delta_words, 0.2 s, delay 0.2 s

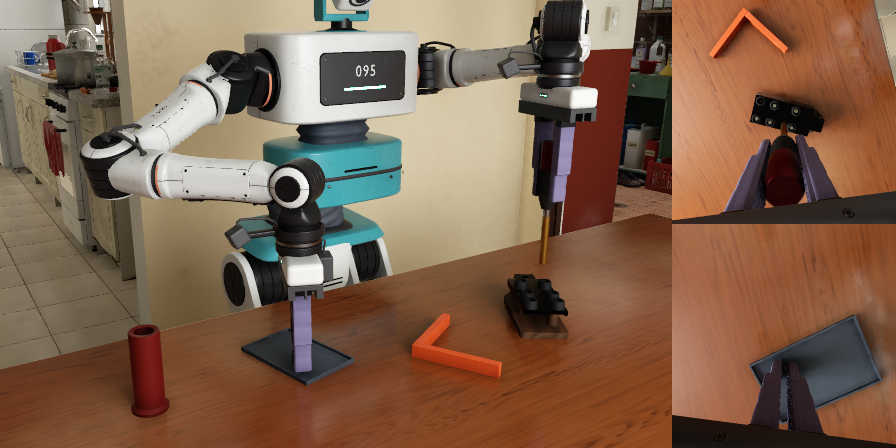R -50 464 871, 1 100 0, -18 1 98, 8. L 339 260 1049, 1 100 0, -34 0 94, 32. Base. Camera 480, 0 29 96, 100 0 0

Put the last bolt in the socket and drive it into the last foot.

R away 2 tipaway 0 open 15 L up 1 close 10 B500500500
